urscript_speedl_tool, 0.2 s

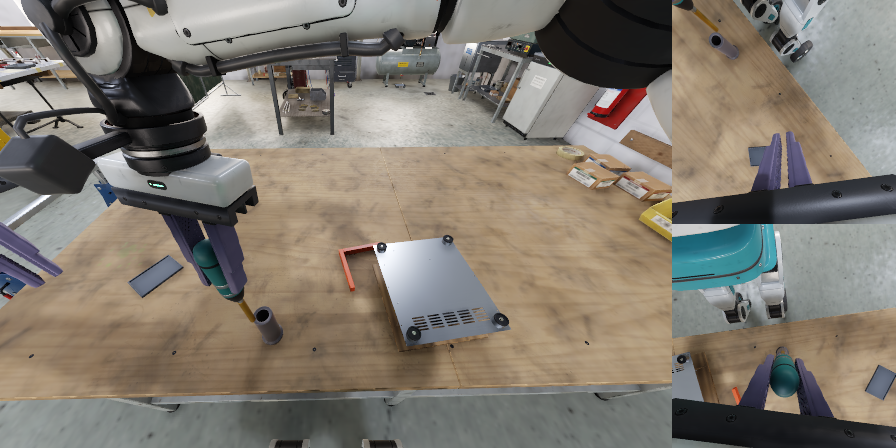R -153 267 164, -3 99 -13, -97 1 26, 33. L -421 273 176, 0 100 0, -50 1 -87, 9. Base. Head 0 45. Camera 552, 0 71 71, 100 0 0

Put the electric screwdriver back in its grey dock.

speedl(in_tool([-0.072, 0.004, 0.055, 0.00, 0.00, 0.00]), a=5) # right
rq_move(254) # right
speedl(in_tool([0.000, 0.000, 0.000, 0.00, 0.00, 0.00]), a=5) # left
rq_move(236) # left
set_base([0.000, 0.000, 0.00])
set_head([0.00, 0.00])
